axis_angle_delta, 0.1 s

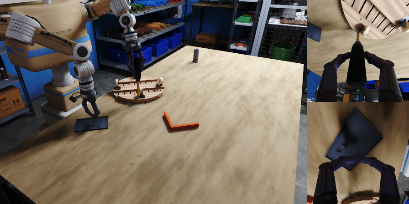R 444 -189 31, 0 -1 -100, -98 19 0, 8, tips 0 -13 130, 0 12 131. L 534 67 191, 26 -10 -96, 23 97 -4, 26, tips 0 20 145, 0 -22 146. Base. Camera 1130 -748 606, -45 73 -51, 85 52 0

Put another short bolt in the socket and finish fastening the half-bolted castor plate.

right position: -0.1 0.2 -0.5; rotation: 0.03 0.01 1.00 17.2; gripper: 0.8; thumb: 0.0 0.0 0.0; index: 0.0 0.0 0.0
left position: 0.0 0.0 0.1; gripper: 1.1; thumb: 0.0 -3.1 -1.7; index: 0.0 4.5 -2.8
